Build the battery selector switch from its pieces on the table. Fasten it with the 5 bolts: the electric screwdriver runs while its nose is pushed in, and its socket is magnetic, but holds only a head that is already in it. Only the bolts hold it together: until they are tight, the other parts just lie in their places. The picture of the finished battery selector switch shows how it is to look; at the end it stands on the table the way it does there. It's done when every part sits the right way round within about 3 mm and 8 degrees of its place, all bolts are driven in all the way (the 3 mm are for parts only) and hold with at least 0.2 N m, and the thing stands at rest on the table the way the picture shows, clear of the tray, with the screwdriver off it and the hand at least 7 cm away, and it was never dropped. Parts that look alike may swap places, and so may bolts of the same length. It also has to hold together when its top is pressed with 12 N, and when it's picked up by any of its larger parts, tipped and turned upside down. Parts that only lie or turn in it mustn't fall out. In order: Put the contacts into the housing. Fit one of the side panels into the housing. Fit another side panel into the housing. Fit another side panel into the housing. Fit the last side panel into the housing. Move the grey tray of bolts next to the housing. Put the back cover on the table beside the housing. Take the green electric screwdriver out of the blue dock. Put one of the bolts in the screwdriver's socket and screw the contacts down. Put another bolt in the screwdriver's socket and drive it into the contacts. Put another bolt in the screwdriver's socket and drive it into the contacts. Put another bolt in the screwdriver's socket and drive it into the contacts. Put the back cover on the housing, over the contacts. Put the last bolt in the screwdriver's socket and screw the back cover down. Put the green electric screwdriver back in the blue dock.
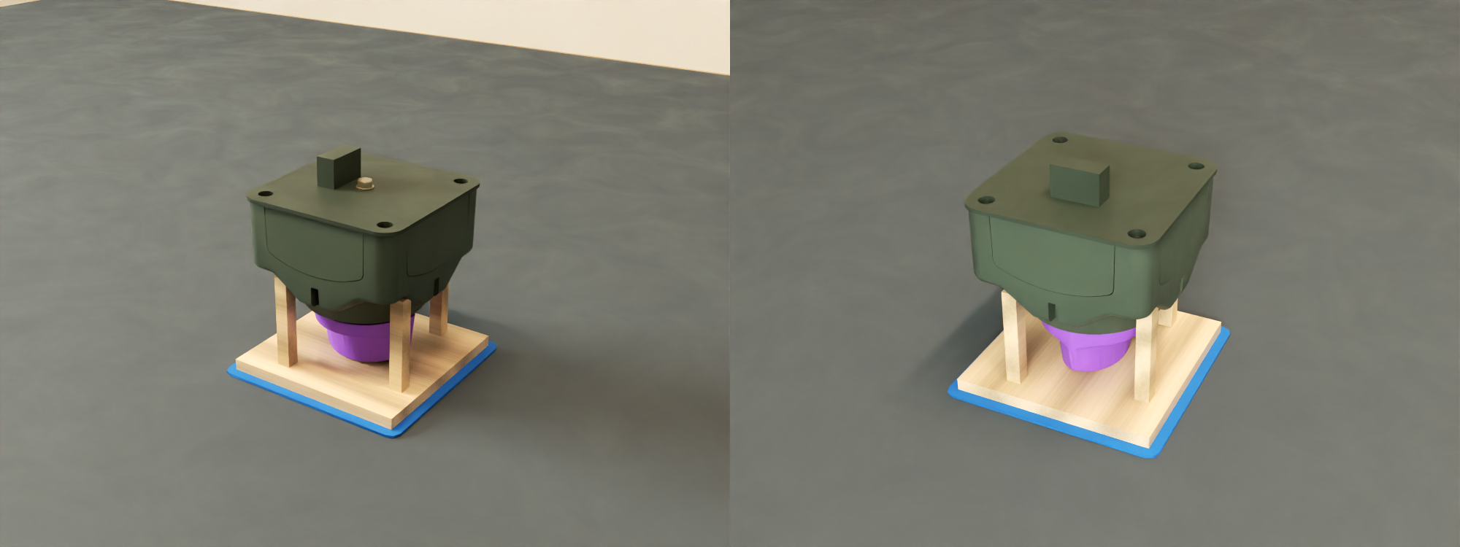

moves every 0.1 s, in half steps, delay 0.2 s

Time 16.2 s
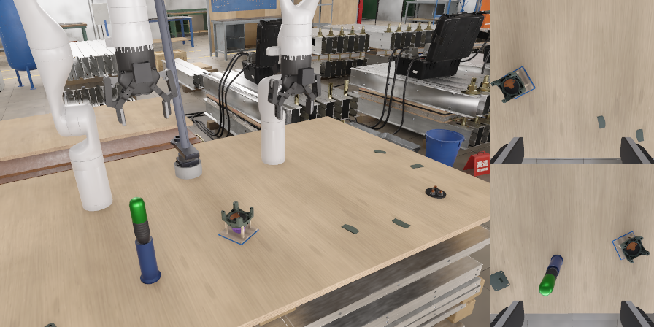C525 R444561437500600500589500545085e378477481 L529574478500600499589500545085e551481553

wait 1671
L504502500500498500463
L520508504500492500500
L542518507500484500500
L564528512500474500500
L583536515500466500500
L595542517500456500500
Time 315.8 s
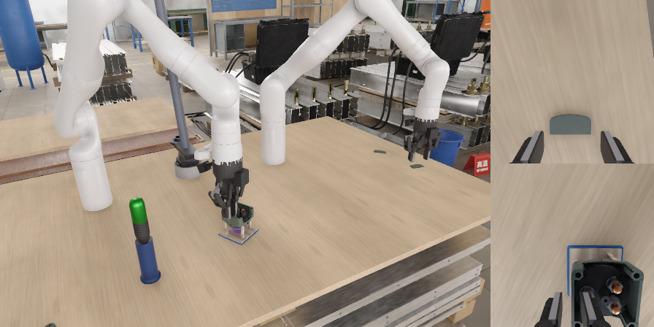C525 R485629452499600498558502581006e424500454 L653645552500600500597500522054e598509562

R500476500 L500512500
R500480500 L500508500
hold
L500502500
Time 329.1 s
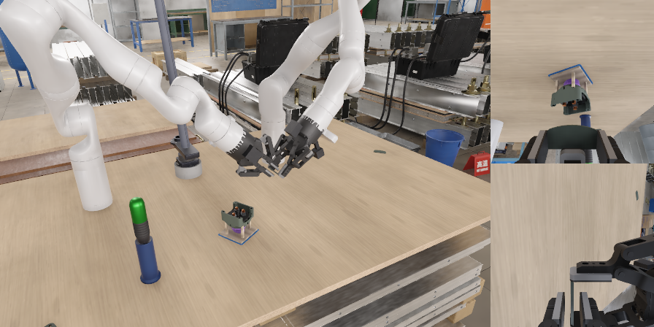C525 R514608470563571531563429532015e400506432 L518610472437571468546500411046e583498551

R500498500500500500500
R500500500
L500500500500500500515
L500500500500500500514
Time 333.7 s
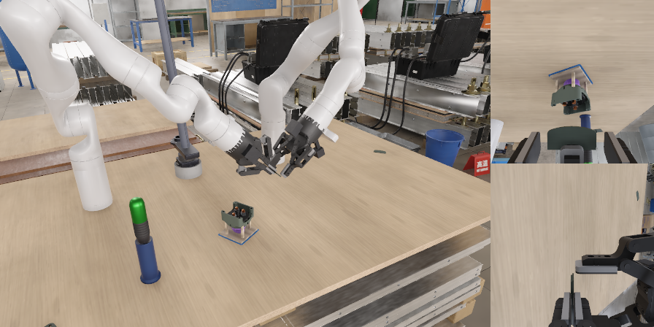C525 R513608469563571531563430532002e400505432 L518609472437571468546500411060e583497551

R460486485507522529500e500436580 L518484510500500500494
R454494489508530536500 L532488522501500498500
R453504490509534539500 L538492534504498497500
R455510491507536538500e531456594 L549500545506496497500
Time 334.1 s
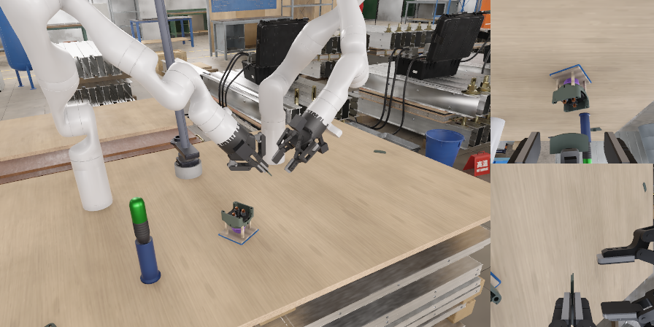C525 R505605467554580527578441519002e399494445 L522606475438571468546500411053e581495557

R459512492505536537500e541462597 L553504554509496496500
R463512493502536535500e543472596 L560506557510494494500
R464516494500536534500e547480589 L561508560510494494500
R465518493498538533500e550490584 L562510561511494492500
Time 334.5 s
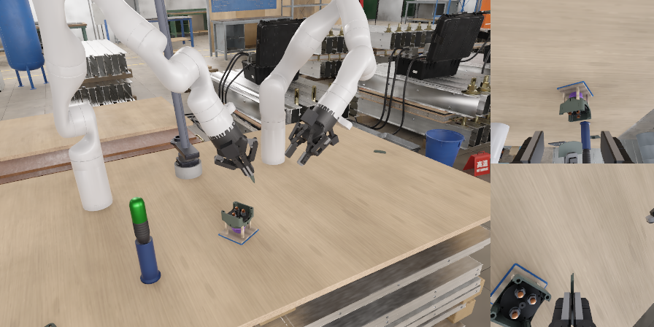C525 R496608465538591519593463494002e406487464 L534606485441575469549503413054e577491565

R465522493497540535500e553498579 L562512561511494492500
R465528493493542535500e558504577 L564514562511492492500
R466534495491542534500e565512574 L565516565512492491500
R468538496490540531500 L569518569515492490500
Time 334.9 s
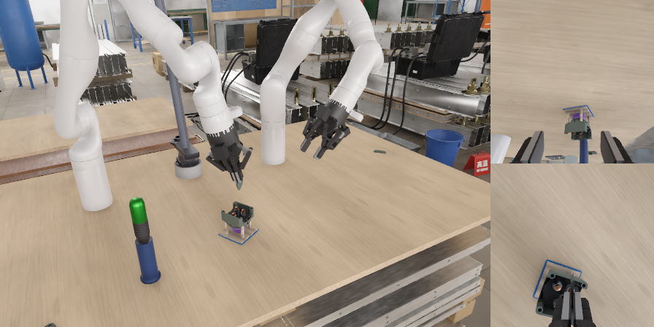C525 R490611464522597511594482470002e413485476 L545608497446579472553506415054e574488571

R475540496490536527500 L574520574516490488500
R483540498492526519500 L577522576517488486500e482492520
R489534499493516512500 L576522578517486486500
R496522500 L577522580517486486500
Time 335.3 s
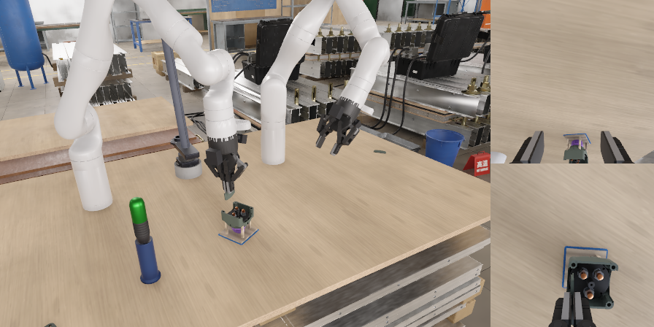C525 R484619463504600502584498446002e425488488 L560612512454586476560509420054e570486576

R498514499 L578520583515488485500
R500506500500500500500 L578520583515488485500
R500506500 L578520583515486485500e494498515
L579520581515484485500
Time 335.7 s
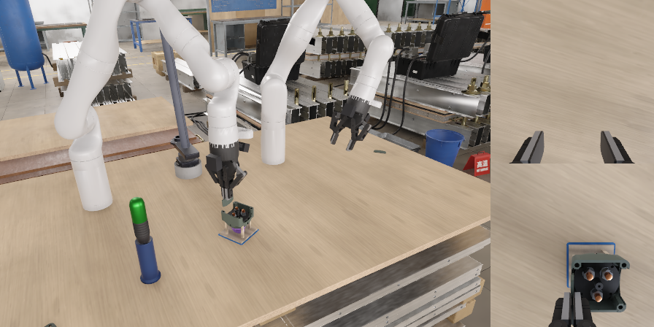C525 R483623462500600499581500442002e430491489 L578617531466592482569511429054e566484581

R500504500 L580522580513484484500
L578524579513486484500
L575524579513486484500e511506513
L575524579513488484500
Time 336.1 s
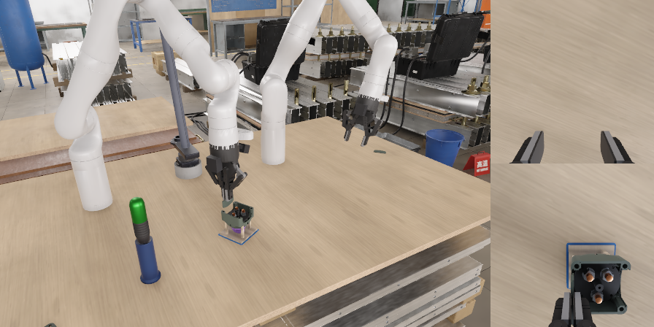C525 R483623462500600499581500442002e430491489 L593621546476596487577510437054e567485583

L577524580510488485500
L577524576510488485500
L577528576510486485500
L577530576509488487500e532520520
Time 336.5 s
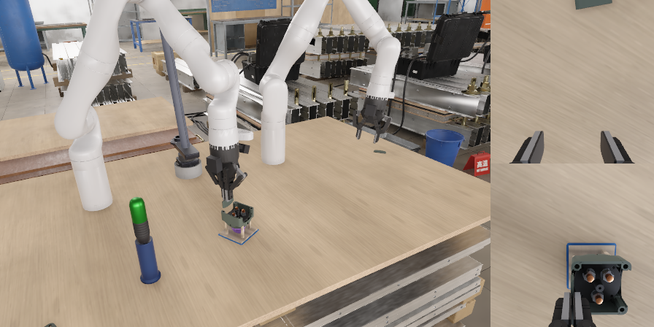C525 R483624462500600499581500442002e430491489 L609626563487599493584506445054e570487586

L574532577507490488500
L567530566506492489500
L555528555505492491500
L538526539504494493500
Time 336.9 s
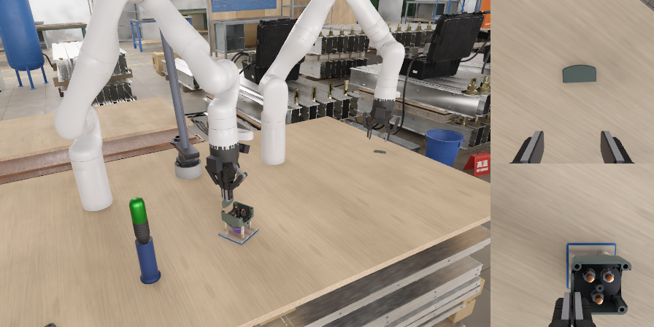C525 R483624462500600499581500442002e430491489 L625632579496600497588502453054e577491590

L525522525
L513514509502500496500
hold
hold
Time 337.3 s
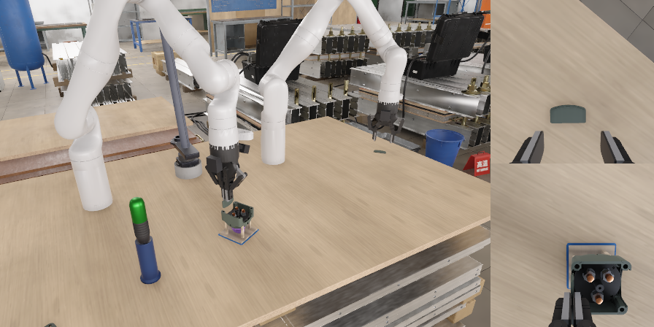C525 R483624462500600499581500442002e430491489 L632637587500600499590499456054e583496593

hold
hold
hold
hold
hold
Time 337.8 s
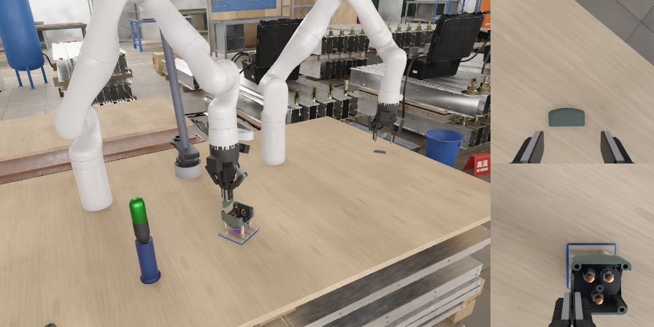C525 R483624462500600499581500442002e430491489 L632637587501600500590499456054e583496593

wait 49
R500504500
R500506500
R499508502
R500506500
R502504501
R502502501
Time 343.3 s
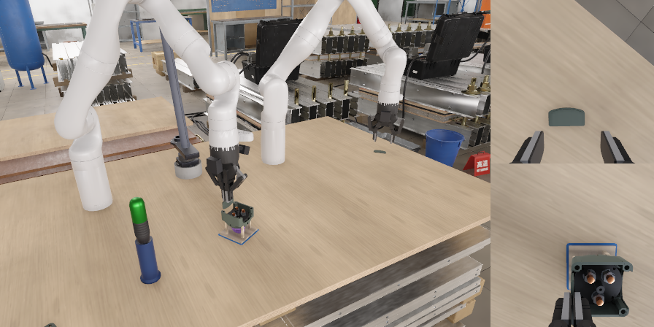C525 R483625463500600499581500442002e431492489 L632637587501600500590499456054e583496593

R500502500
R500504500
R500504500
R500504500
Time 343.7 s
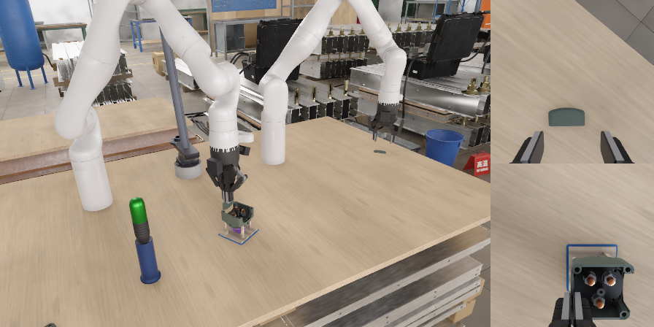C525 R483625463500600499581500442002e431492489 L632637587501600500590499456054e583496593

R498504499
R498506499
hold
hold
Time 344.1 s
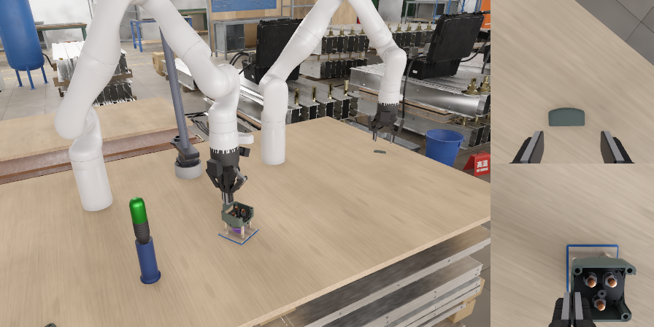C525 R483626463500600499581500442002e432492489 L632637587501600500590499456054e583496593

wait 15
R500500500
hold
hold
hold
hold
hold
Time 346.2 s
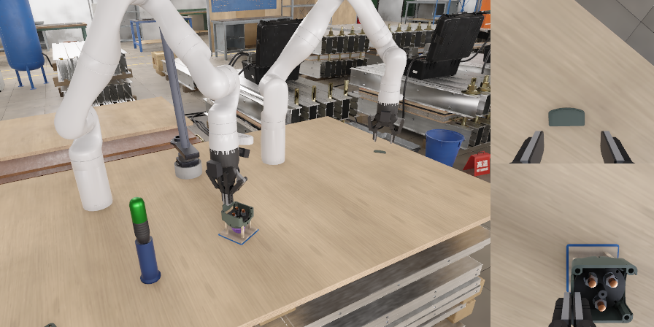C525 R483627462500600499581500442002e432493488 L632637587501600500590499456054e583496593

R500502500
R500506500
R500510500
R500510500
R500510500
R502508501
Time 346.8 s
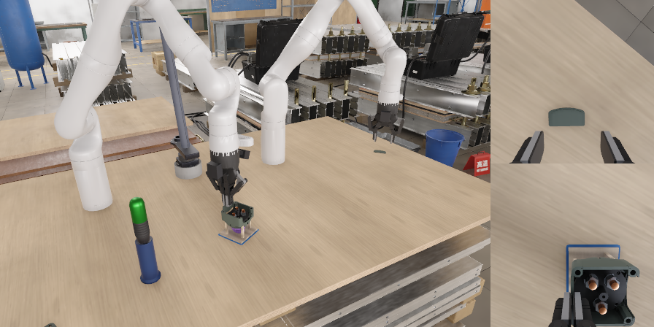C525 R483628463500600499581500442002e433493488 L632637587501600500590499456054e583496593

R500508500
R500506500
hold
hold
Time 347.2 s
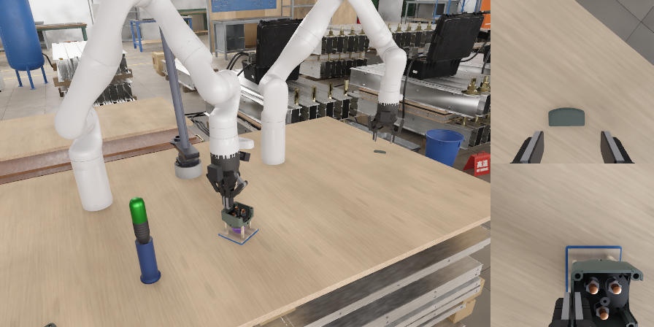C525 R483630463500600499581500442002e434494488 L632637587501600500590499456054e583496593

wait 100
R500502500500500500514
L497508501
L495518502500498500500
R499498502500500500505 L492532502
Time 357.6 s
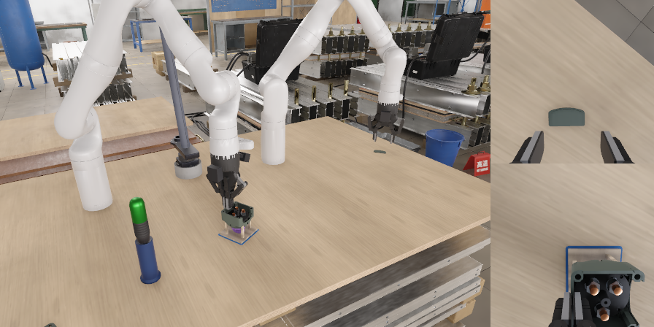C525 R483630463500600499581500442002e434494488 L632637587501600500590499456054e583496593

R504498497 L494538503500498500500
R503492499 L492536502
R498486499 L497526501
R500480500 L502516501
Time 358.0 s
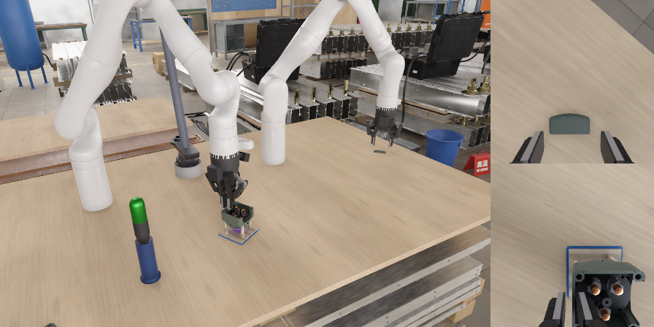C525 R483630463500600499581499442008e433494488 L631644587500600500590500457054e587499593

R500476500 L499512502
R500480500 L497508501
R500488500 L500506500
hold
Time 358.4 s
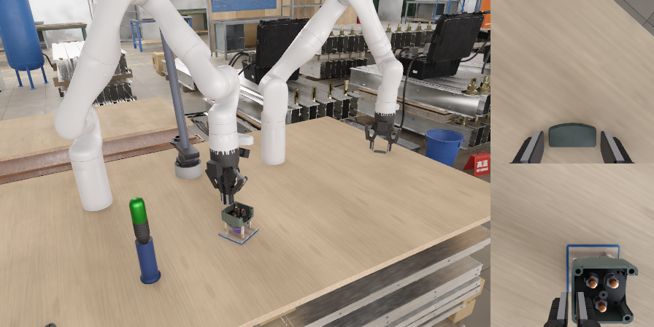C525 R483626463500600499581500442008e431492488 L630648588500600500590500457054e589501593

L500504500
L500502500500500500485
hold
hold
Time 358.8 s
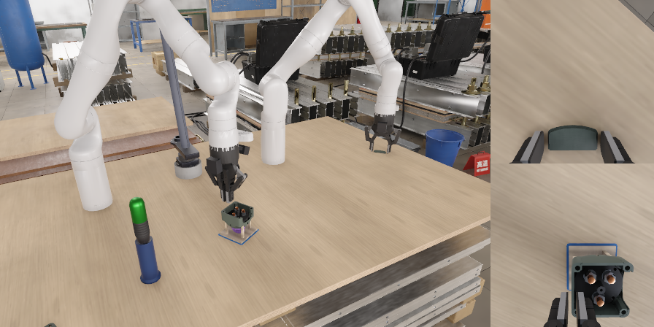C525 R483625463500600499581500442008e431492489 L631648588501600500590499457054e590501593

hold
hold
hold
L500504500500500500493
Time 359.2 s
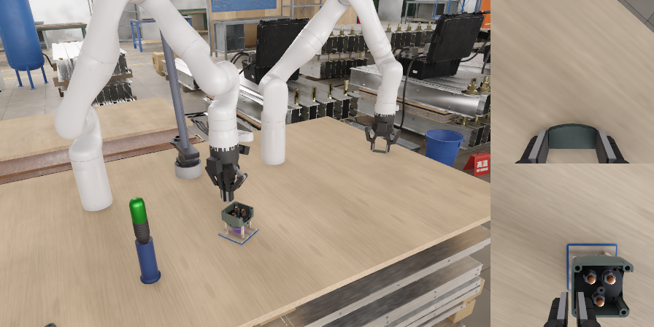C525 R483625463500600499581500442008e431492489 L630648588500600500590500457044e590501593

hold
hold
hold
hold
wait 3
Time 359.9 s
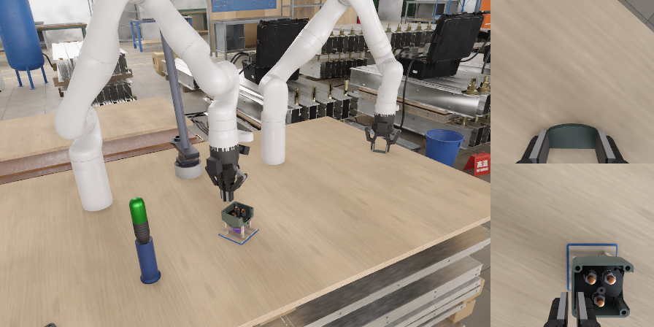C525 R483625463500600499581500442008e431492489 L630648588500600500590500457043e590501593

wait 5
R501498498500502500506
R505490498502512496500 L501500498
R512480499505524491500 L501494498
R514472499509538487500 L499484497
R516468500512548486500 L497474496e478484506
